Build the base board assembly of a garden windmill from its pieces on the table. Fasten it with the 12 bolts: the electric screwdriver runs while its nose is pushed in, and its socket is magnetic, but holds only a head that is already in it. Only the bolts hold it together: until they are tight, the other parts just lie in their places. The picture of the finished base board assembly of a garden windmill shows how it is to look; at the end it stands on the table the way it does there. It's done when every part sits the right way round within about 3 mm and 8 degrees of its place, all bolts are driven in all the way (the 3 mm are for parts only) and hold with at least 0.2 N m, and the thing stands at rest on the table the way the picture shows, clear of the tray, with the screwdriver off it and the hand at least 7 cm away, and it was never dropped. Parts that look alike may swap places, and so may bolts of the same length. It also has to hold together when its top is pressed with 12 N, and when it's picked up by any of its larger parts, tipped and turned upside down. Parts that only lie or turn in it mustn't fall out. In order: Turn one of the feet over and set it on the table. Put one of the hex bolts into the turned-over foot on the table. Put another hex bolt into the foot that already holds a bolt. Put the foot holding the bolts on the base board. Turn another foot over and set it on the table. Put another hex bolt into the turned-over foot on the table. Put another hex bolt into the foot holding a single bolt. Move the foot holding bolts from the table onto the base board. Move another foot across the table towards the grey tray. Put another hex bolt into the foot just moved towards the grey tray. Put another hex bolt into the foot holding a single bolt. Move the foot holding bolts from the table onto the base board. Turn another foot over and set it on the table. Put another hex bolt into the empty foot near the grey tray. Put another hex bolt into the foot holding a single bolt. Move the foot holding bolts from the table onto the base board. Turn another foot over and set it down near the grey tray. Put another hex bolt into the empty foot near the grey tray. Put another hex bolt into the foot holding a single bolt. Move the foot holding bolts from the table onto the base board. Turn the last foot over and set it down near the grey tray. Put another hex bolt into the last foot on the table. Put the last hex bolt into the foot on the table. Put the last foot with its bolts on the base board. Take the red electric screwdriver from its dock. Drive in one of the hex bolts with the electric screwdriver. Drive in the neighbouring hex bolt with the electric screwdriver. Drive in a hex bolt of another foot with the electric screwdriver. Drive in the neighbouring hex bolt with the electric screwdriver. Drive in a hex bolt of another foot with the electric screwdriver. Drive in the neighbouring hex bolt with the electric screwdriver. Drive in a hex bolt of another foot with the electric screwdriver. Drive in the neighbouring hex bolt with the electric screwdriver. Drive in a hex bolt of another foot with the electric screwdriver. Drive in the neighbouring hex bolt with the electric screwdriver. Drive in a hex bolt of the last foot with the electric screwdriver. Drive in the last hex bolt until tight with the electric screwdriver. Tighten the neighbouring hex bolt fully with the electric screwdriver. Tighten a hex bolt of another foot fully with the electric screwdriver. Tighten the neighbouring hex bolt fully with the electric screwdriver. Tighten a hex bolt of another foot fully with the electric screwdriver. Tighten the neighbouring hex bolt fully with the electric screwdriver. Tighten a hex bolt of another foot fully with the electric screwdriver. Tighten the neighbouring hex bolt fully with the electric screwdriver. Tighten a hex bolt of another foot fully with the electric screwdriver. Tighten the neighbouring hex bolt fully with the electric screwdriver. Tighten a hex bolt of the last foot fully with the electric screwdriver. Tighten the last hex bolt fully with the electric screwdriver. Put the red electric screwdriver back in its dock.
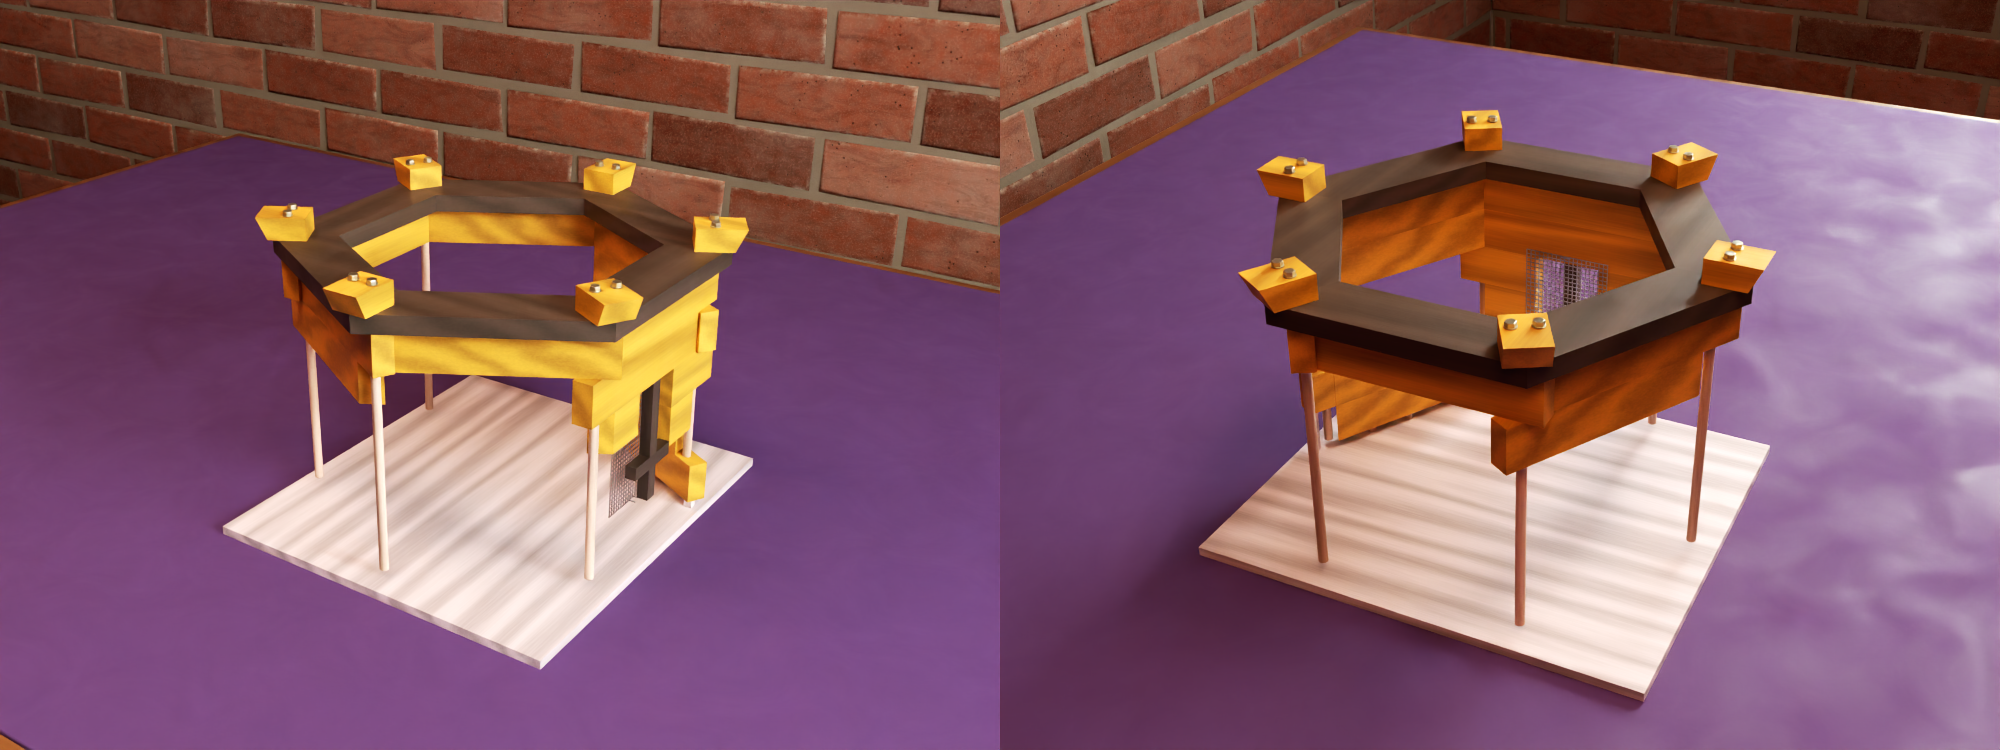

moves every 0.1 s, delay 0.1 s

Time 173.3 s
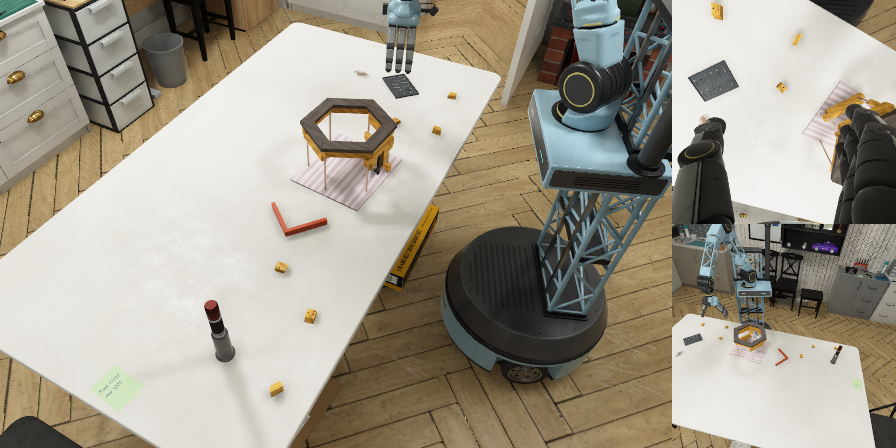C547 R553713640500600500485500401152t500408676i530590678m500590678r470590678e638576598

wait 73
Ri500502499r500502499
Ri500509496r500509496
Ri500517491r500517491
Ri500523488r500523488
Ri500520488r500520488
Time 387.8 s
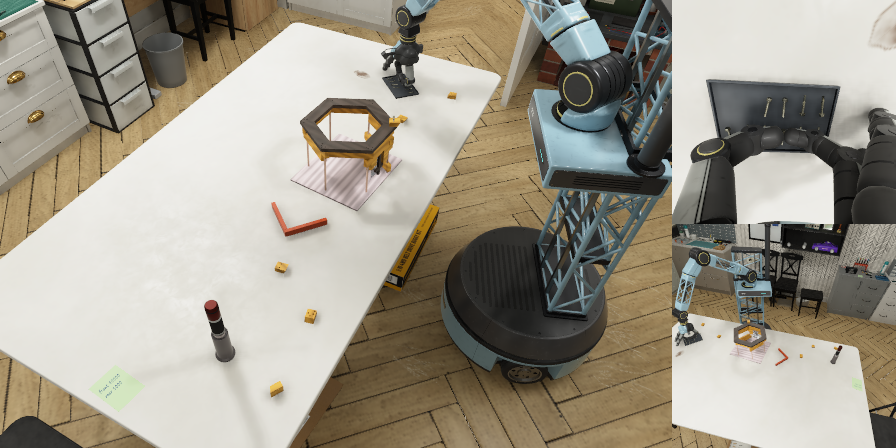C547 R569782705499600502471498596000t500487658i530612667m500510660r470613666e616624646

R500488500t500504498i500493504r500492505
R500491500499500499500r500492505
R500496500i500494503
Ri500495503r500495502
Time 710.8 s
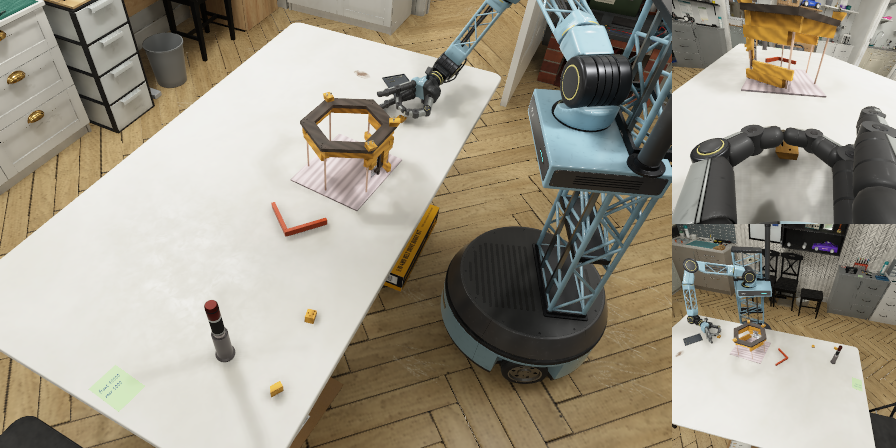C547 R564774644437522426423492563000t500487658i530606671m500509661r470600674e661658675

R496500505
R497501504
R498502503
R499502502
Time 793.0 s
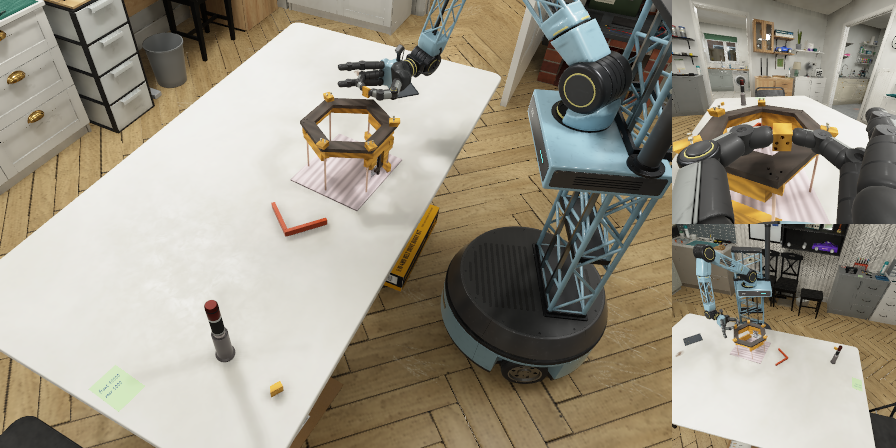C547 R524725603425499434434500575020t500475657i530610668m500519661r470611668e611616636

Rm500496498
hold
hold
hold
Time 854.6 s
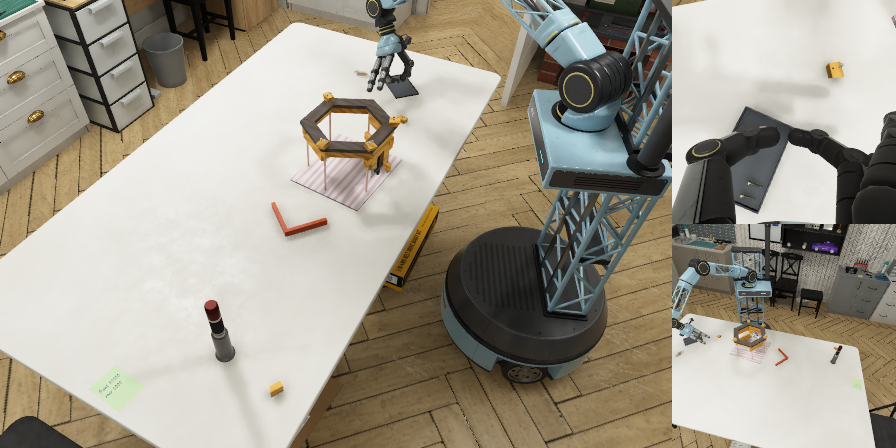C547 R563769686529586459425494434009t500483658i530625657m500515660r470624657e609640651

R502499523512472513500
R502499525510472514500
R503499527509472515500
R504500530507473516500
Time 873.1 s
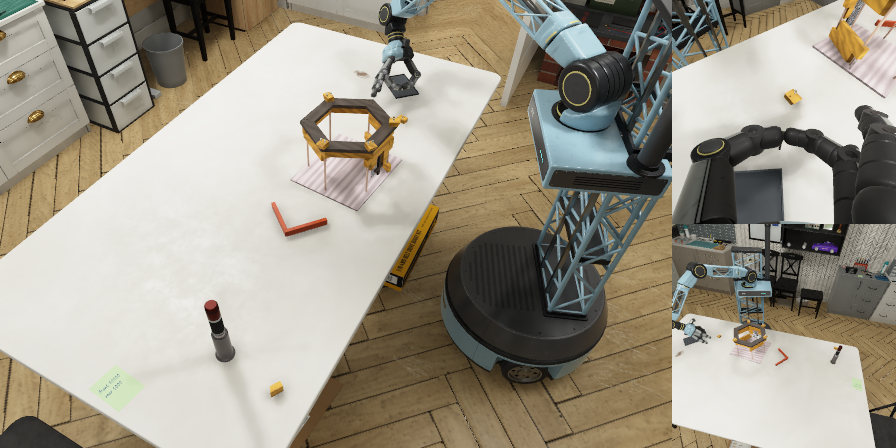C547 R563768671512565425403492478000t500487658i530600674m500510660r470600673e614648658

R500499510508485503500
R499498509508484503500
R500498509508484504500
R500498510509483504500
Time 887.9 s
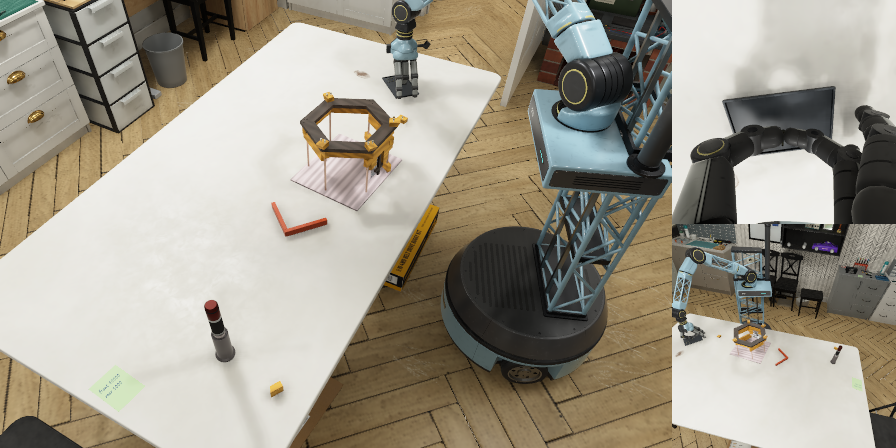C547 R566778701501600494513494401000t500487658i530600674m500510660r470601674e631628655

R498489490500506497500
R497487482500512493500
R497487477500518489500
R497489474499523486500
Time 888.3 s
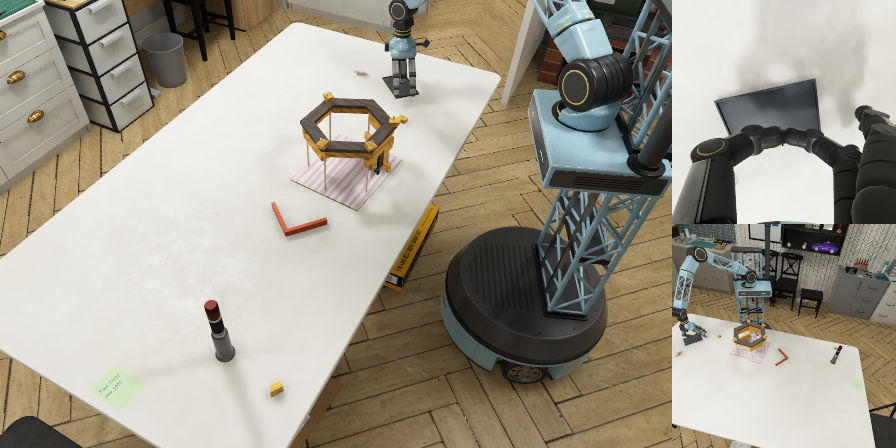C547 R565774695507600493500493400000t500487658i530600674m500510660r470601674e627624652

R497489475498525485500
R498491477496526484500
R497492479494526484500
R497493479493527485500
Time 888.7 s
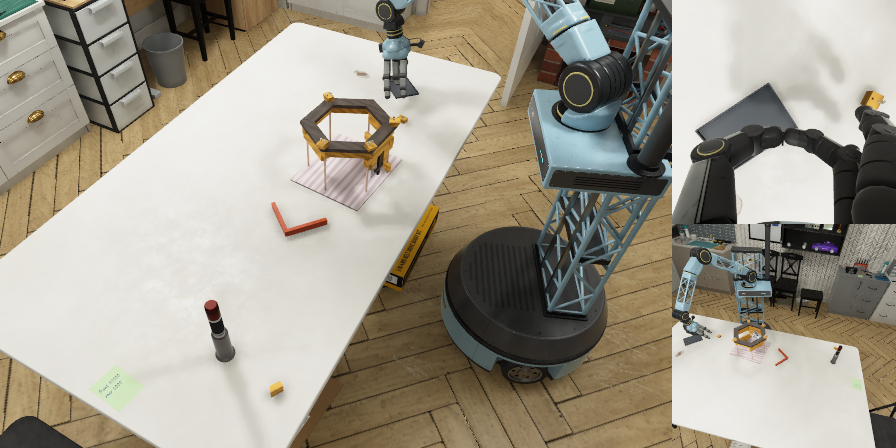C547 R565770685523596484463493407000t500487658i530600674m500510660r470601674e615623644

R498492481492527486500
R498493481490526487500
R499494483489525489500
R499495484488524490500
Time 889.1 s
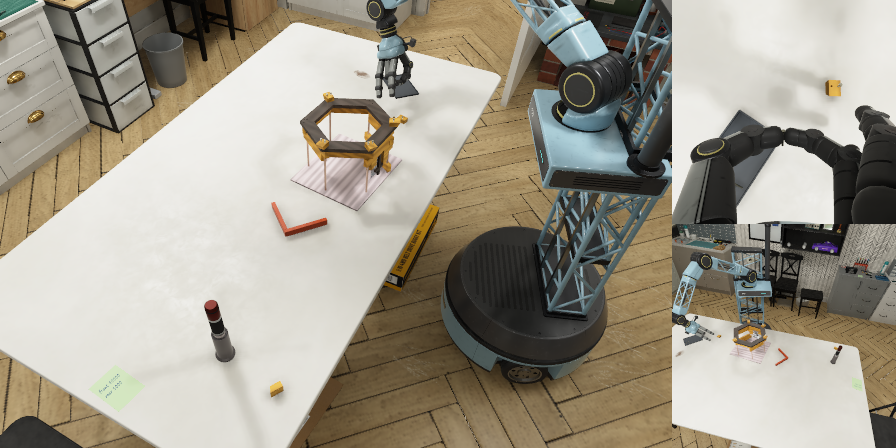C547 R563766677530588462430493429000t500487658i530600674m500510660r470601674e609629644

R500495485488523492500
R500496486488522493500
R501495486488521494500
R500495486488521495500
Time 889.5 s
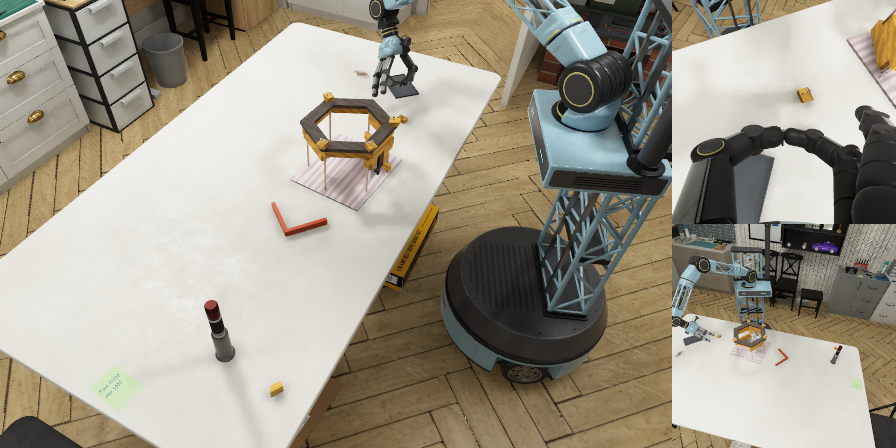C547 R563764670523577440410493457000t500487658i530600674m500510660r470601674e610635649

R501496487488521497500
R501497487488521498500
R501497486487520499500
R501498485487520499500
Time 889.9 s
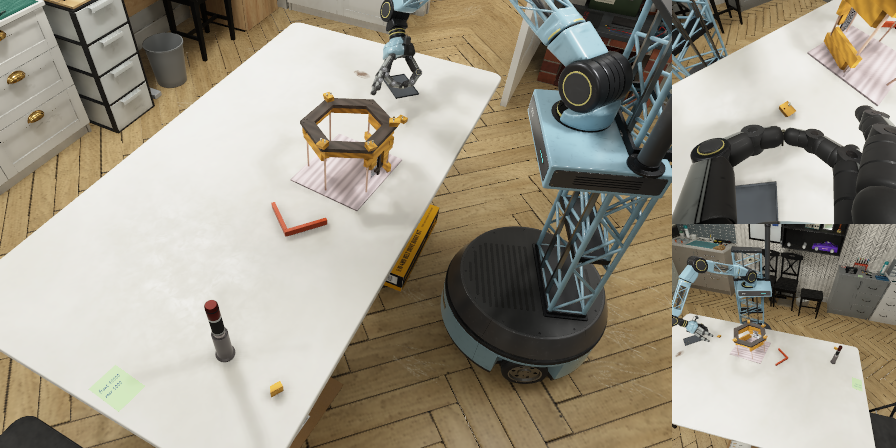C547 R562762663506565424401493486000t500487658i530600674m500510660r470601674e616638654

R501499485488520500500
R502499484488520501500e523500511
R502500482488520502500
R501503482488521503500
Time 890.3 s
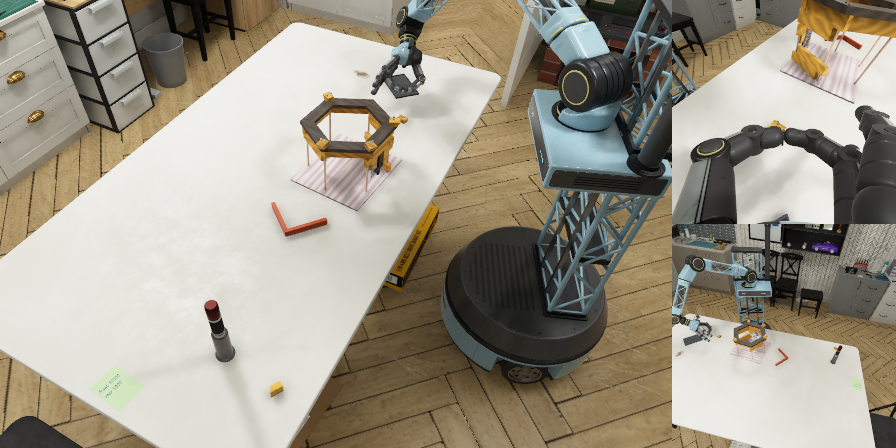C547 R562761656484551415401493515000t500487658i530600674m500510660r470601674e624639659

R502506482488521504500
R502511482489521505500
R502516483489521506500m500494497
R502522487490521507500
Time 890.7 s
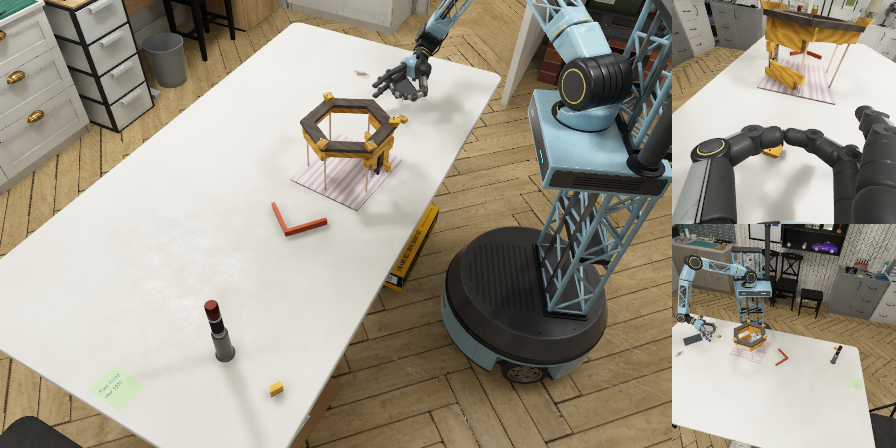C547 R561764649456535417411493544000t500487658i530600674m500510660r470601674e636640664

R503525492491518506500
R503523495495512504500
R501517497498506502500
R501509499t500503499
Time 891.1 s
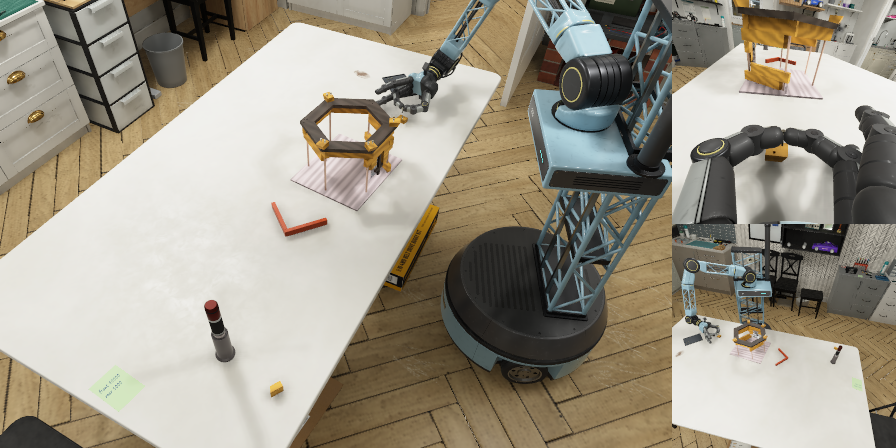C547 R562773645437523426423492563000t500487658i530600674m500509660r470601674e648653672

hold
hold
R500500499
Rt500503498
hold
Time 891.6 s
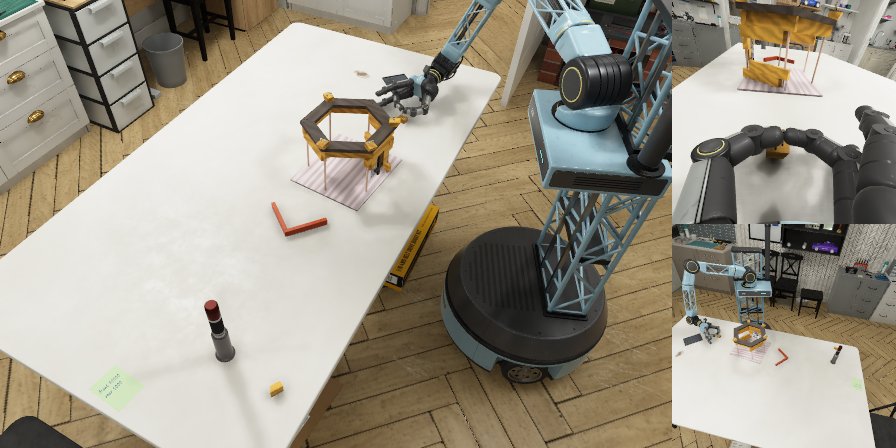C547 R562774646437523426423492563000t500487658i530600674m500509660r470601674e649653672

hold
hold
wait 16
R501500500
R503500500
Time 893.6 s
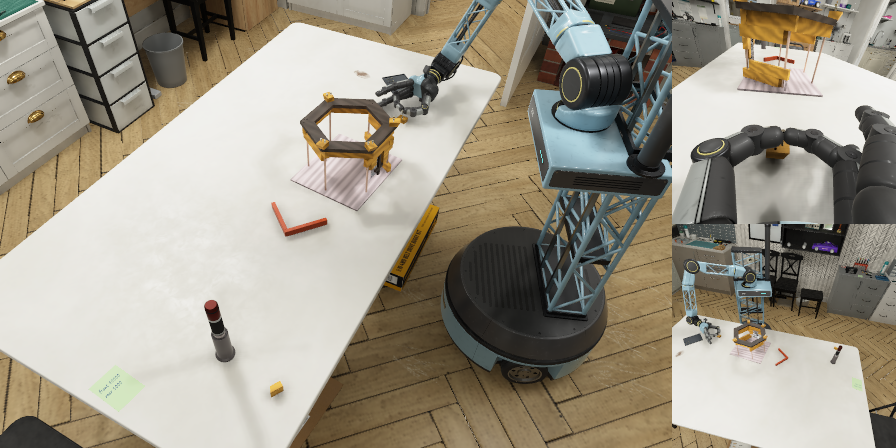C547 R562774646437523426423492563000t500487658i530600674m500509660r470601674e649653672

R506500499
R506500499
R505501499
R503502500
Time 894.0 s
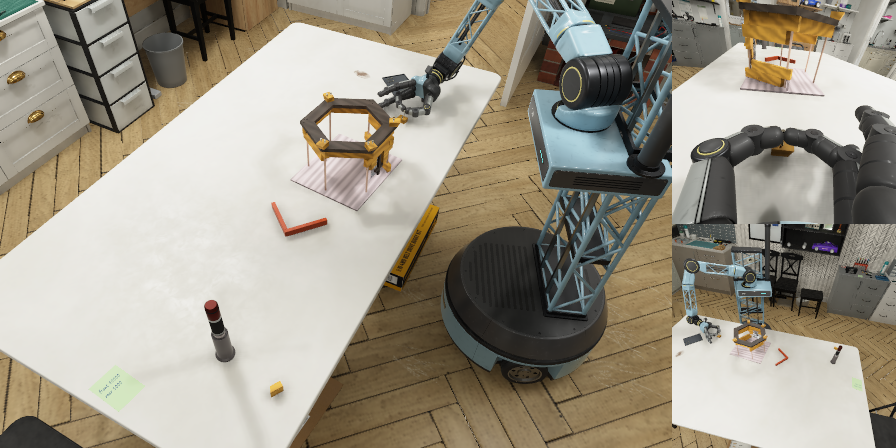C547 R564774645437523426423492563000t500487658i530600674m500509660r470601674e650653672

R502502500
hold
R500501499
hold
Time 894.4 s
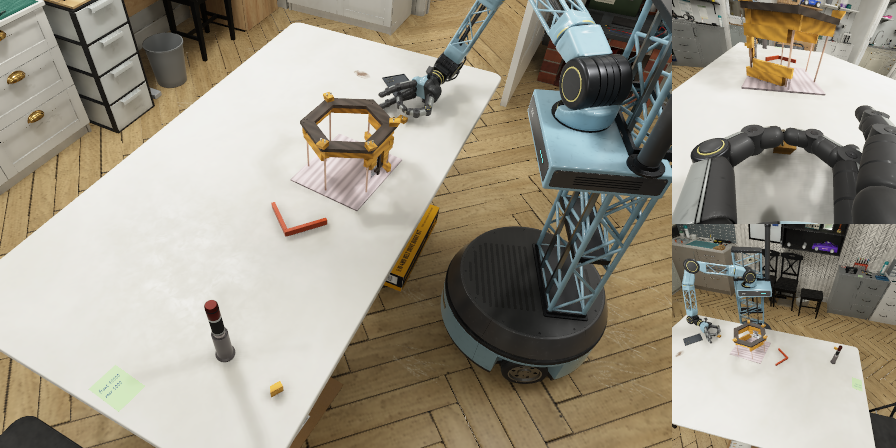C547 R565775645437523426423492563000t500487658i530600674m500509660r470601674e650654672

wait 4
R499500500
hold
R498500499
R499501499
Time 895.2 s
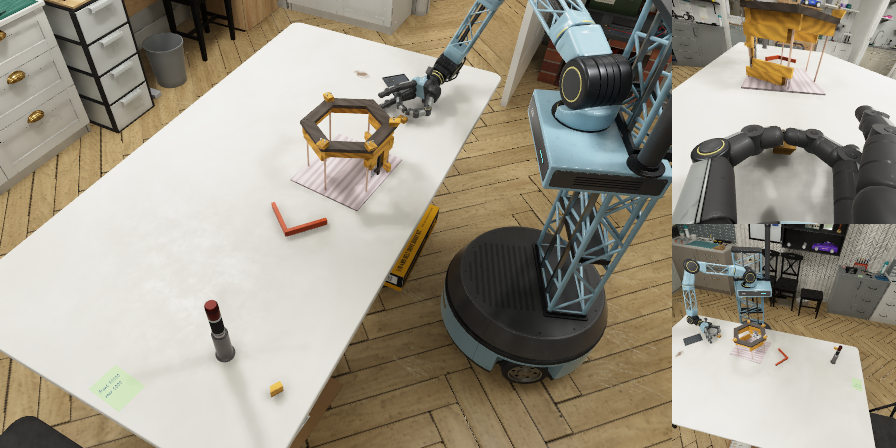C547 R564775645437523426423492563000t500487658i530600674m500509660r470601674e650654672

R499501499
hold
hold
hold
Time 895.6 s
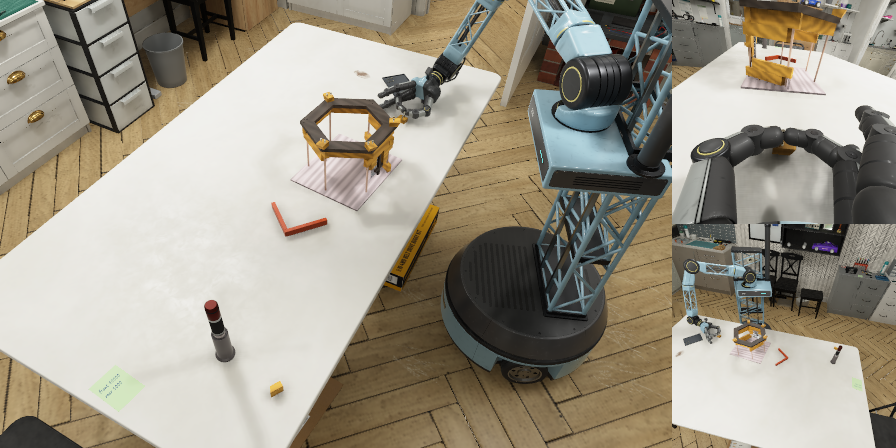C547 R564775645437523426423492563000t500487658i530600674m500509660r470601674e650654672

hold
R499501499
hold
hold
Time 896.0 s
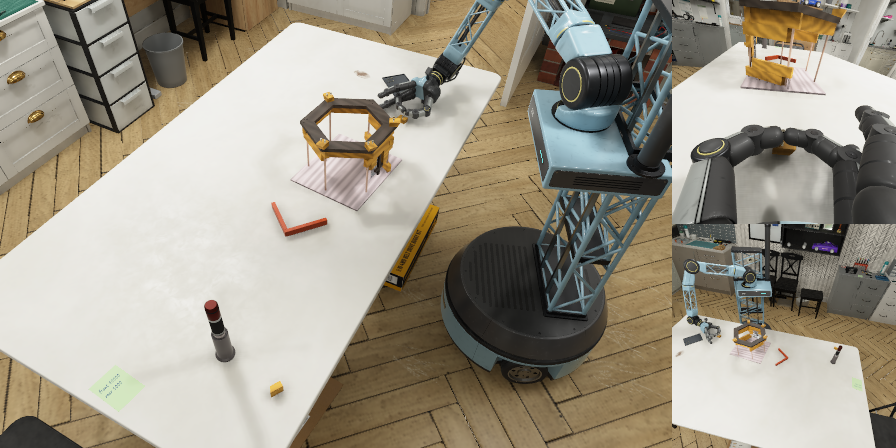C547 R564776645437523426423492563000t500487658i530600674m500509660r470601674e650654672

hold
R500500500
hold
hold
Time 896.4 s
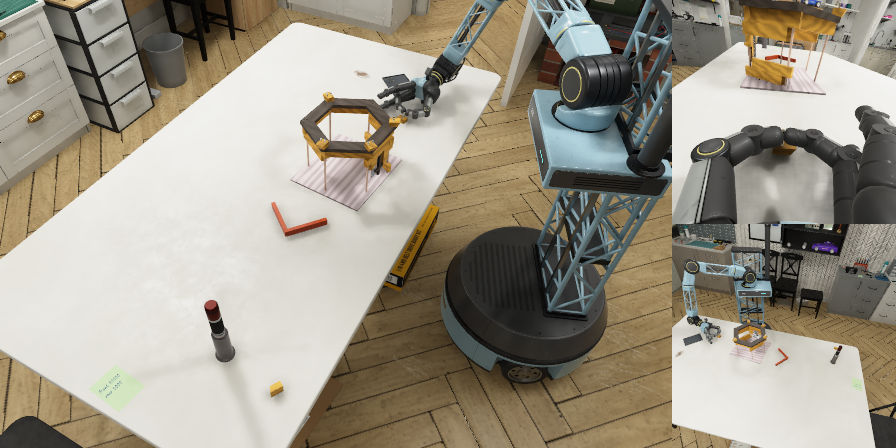C547 R564776645437523426423492563000t500487658i530600674m500509660r470601674e650654673

R499501499
hold
R500500499
hold
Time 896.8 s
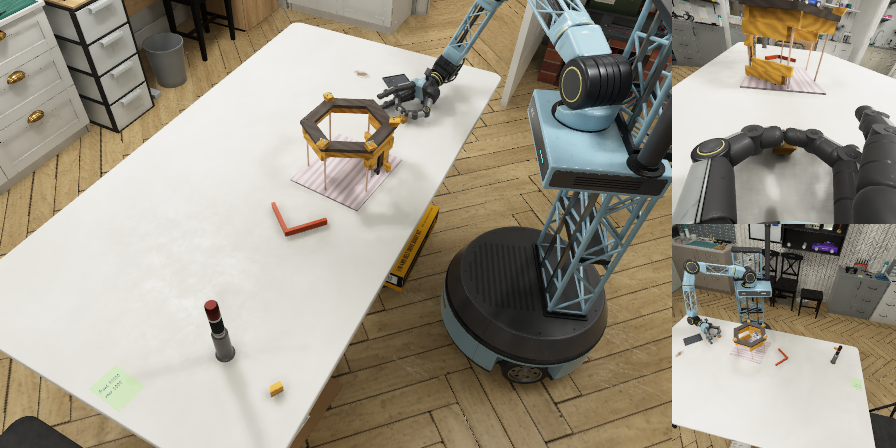C547 R563776644437523426423492563000t500487658i530600674m500509660r470601674e649655673

R501500500
R500500501
R500500501
R499500501
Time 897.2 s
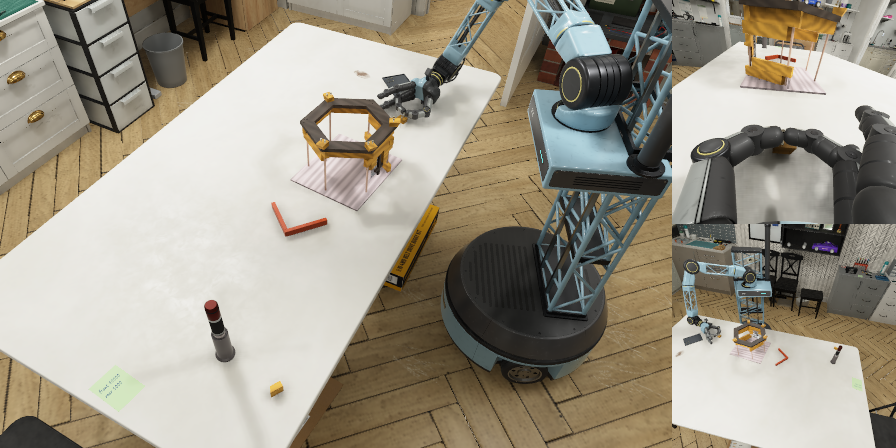C547 R564776645437523426423492563000t500487658i530600674m500509660r470601674e649655673

R499500500
R500500499
hold
hold
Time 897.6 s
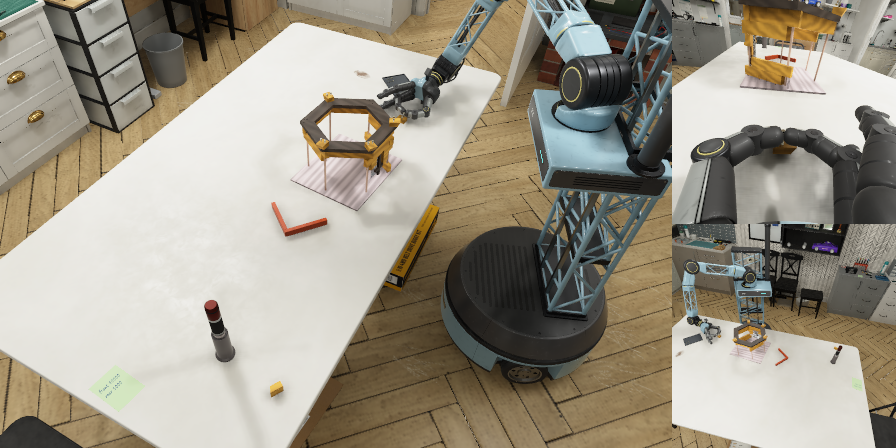C547 R563776645437523426423492563000t500487658i530600674m500509660r470601674e649655673

R501501500
hold
hold
hold
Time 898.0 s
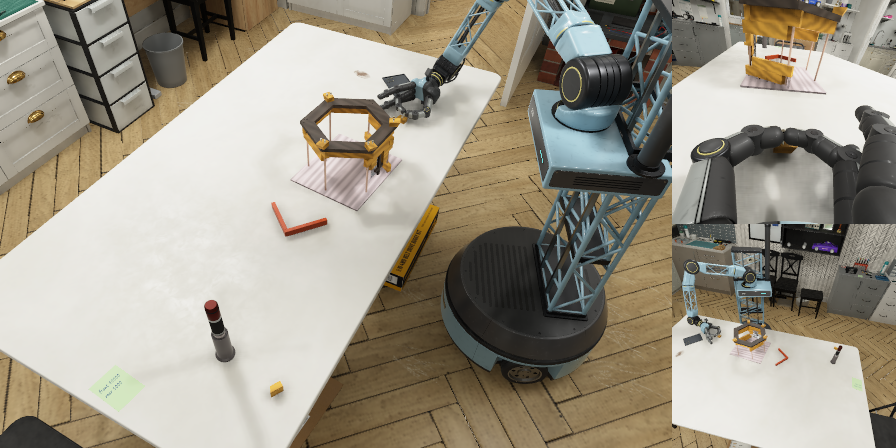C547 R564776645437523426423492563000t500487658i530600674m500509660r470601674e649655673

hold
hold
Rm500494496
hold
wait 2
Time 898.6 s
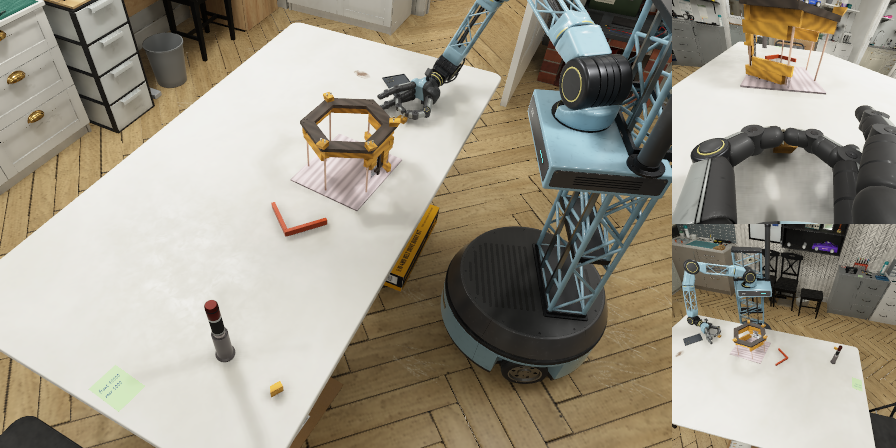C547 R564776645437523426423492563000t500487658i530600674m500509660r470601674e649655673

Rt500503499m500495497
Rt500501500m500498499
Rt500499500m500501500
hold
Rm500501500
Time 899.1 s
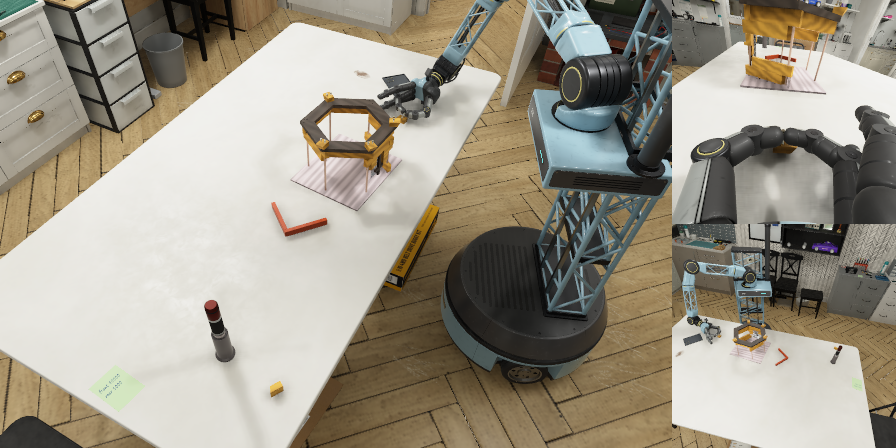C547 R564776645437523426423492563000t500487658i530600674m500510660r470601674e650655673

Rt500498500m500502500
Rt500497500m500503500
Rt500496500m500504500
hold
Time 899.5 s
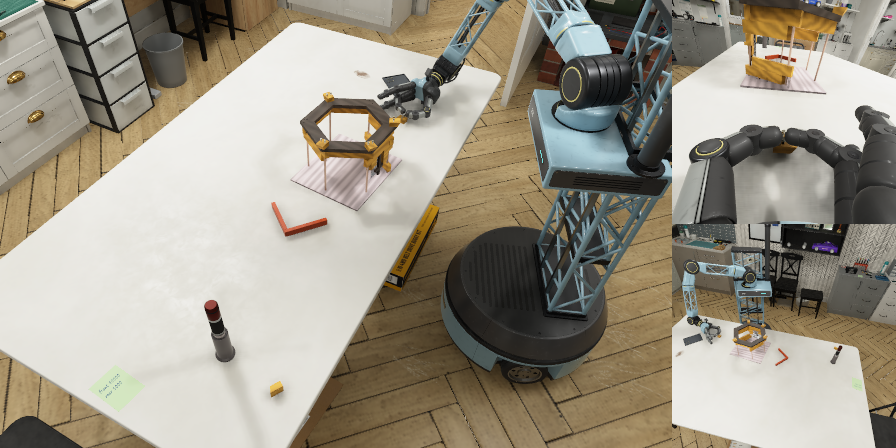C547 R564776645437523426423492563003t500485658i530600674m500511660r470601674e650655673

hold
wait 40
R500499500t500499500i500502499m500502500r500502499
R499493500t500496500i500513493m500505500r500512493
R499489500501499500500t500492500i500516490m500508500r500516490
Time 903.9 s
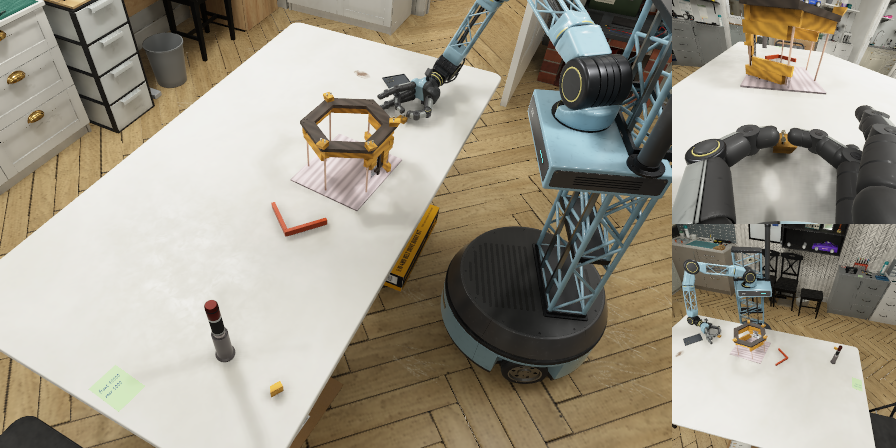C547 R564776645437523426423492563009t500482658i530600673m500515660r470601674e650655673

R498493500504494497500t500490501i500516489m500510500r500516489
R497500500508488494500t500490501i500512490m500510500r500513490
R496501500513482491500t500493500i500509493r500509493e456475479
R497500499517478490500i500506495r500506495
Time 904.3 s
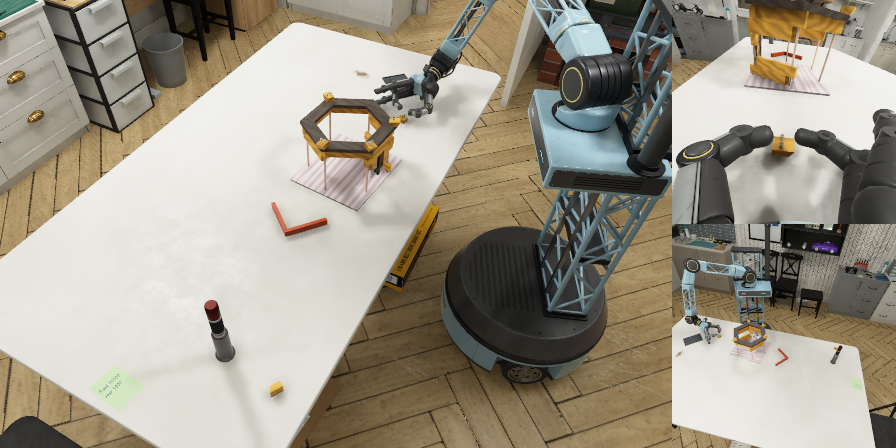C547 R563774645444530423418492556028t500473659i530618662m500525660r470618662e645650670

R496498499520476491500t500498499
R496499499521476493500
R497500500521476495500
R497500499522475496500
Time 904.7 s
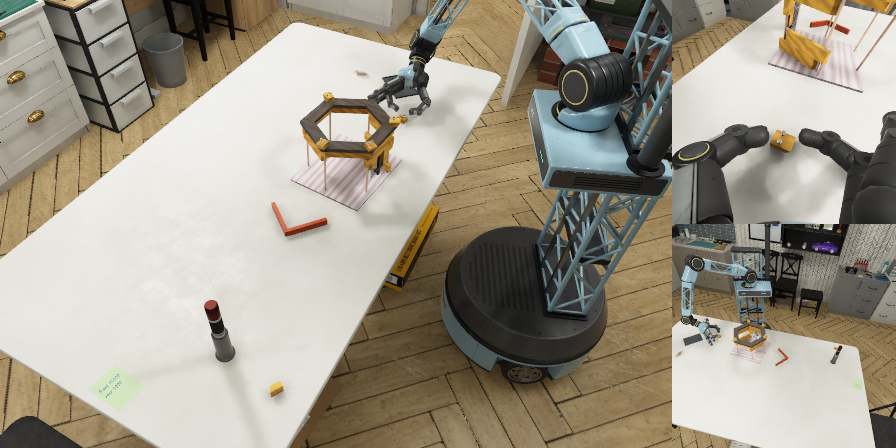C547 R563775644478558422403492522036t500470658i530624657m500528660r470624657e622635655

R497500498522475498500
R497499497522475500500
R498499498522476502500
R498500497522476504500
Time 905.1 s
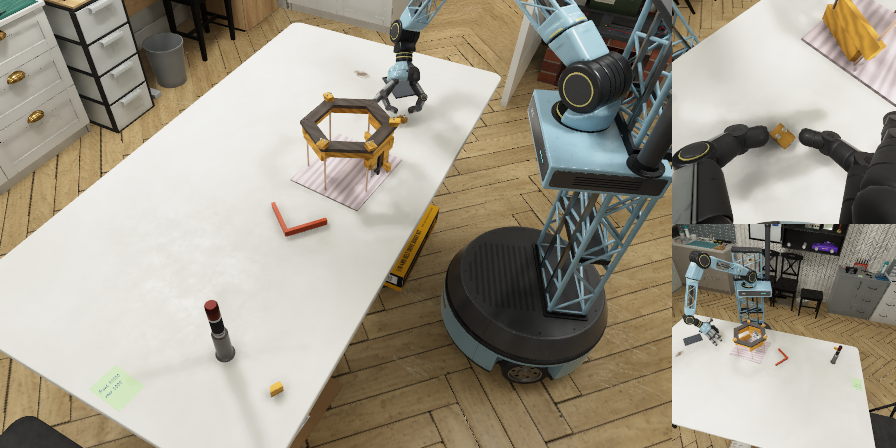C547 R562775644501577437401492489036t500469658i530624657m500529660r470624657e612627645

R499500497522475506500
R500501497521475508500
R500500497519477509500
R501501497517478510500
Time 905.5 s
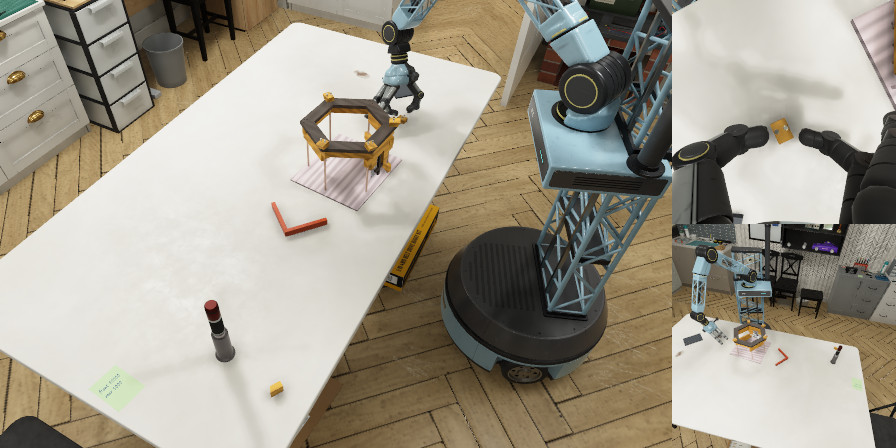C547 R562776644511594468414493450036t500469658i530624657m500529660r470624657e606612628

R501501498516479511500
R500501498514481511500
R501501498511484510500
R501501498508488508500
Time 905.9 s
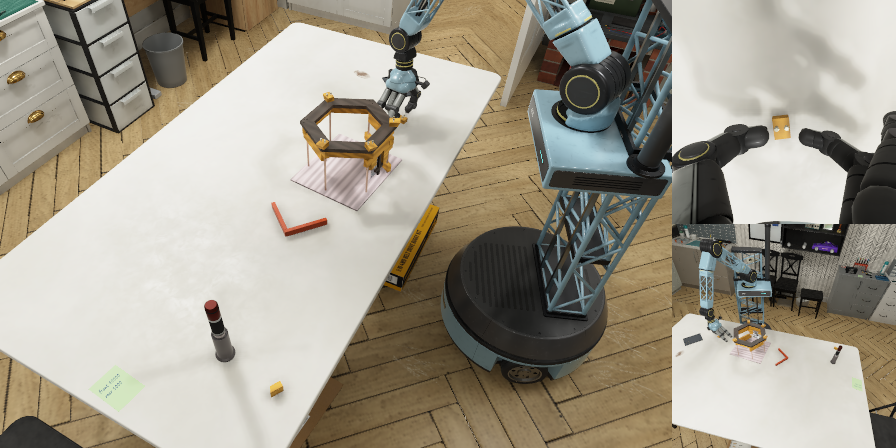C547 R562777644503599489430494429036t500469658i530624657m500529660r470624657e606606622

R501500499504493505500
hold
hold
hold
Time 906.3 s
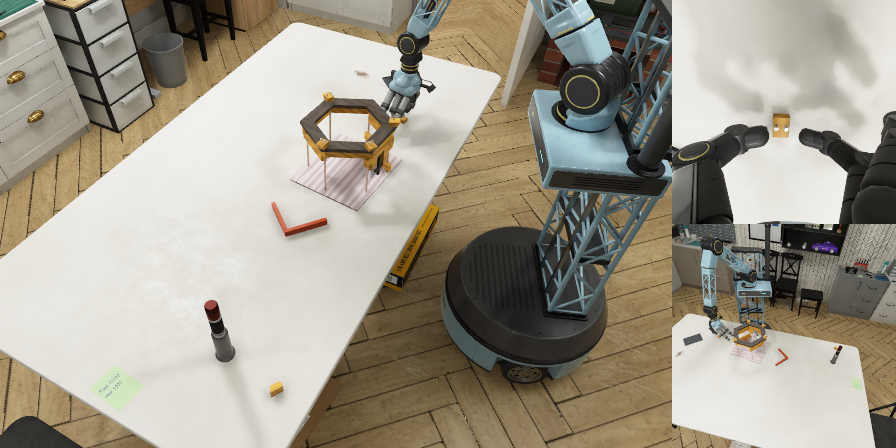C547 R562777643496600496439495421036t500469658i530624657m500529660r470624657e608604620

R500500500
hold
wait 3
R500502500
R500507500
